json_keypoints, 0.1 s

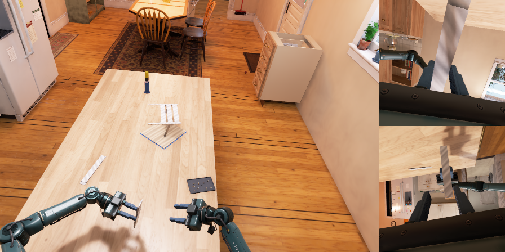R 510 -68 260, 5 87 -48, -99 -2 -13, 46. L 503 106 166, 1 -98 -18, 100 0 5, 30. Base. Camera -19 -201 1180, 75 17 -64, 29 -95 9
{"right": {"points": [503.9, -173.4, 318.2, 542.7, -67.9, 264.7, 477.3, -68.9, 255.9]}, "left": {"points": [501.4, 224.0, 187.5, 527.6, 105.9, 167.2, 477.5, 105.9, 164.7]}, "base": [0.0, 0.0, 0.000]}

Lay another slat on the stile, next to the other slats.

{"right": {"points": [508.4, -158.5, 305.6, 543.0, -48.3, 259.1, 477.0, -48.3, 257.0]}, "left": {"points": [505.2, 176.0, 174.3, 526.2, 56.4, 182.1, 485.7, 56.1, 181.1]}, "base": [-0.1, 0.2, 0.000]}
